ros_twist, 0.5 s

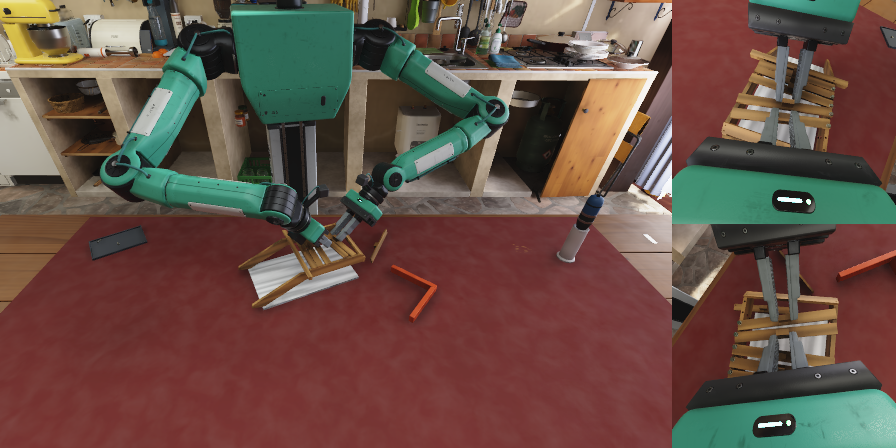R 476 -6 97, -26 53 -81, 90 44 1, 16. L 462 37 100, 29 -75 -60, -93 -36 0, 16. Base. Camera 1194 -165 700, -77 21 -60, 25 97 1

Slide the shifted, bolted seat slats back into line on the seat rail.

right_twist: {linear: {x: 0.000, y: 0.000, z: 0.000}, angular: {x: 0.00, y: 0.00, z: 0.00}}
right_gripper: {position: 0.000}
left_twist: {linear: {x: 0.000, y: 0.000, z: 0.000}, angular: {x: 0.00, y: 0.00, z: 0.00}}
left_gripper: {position: 0.000}
cmd_vel: {linear: {x: 0.000, y: 0.000}, angular: {z: 0.000}}
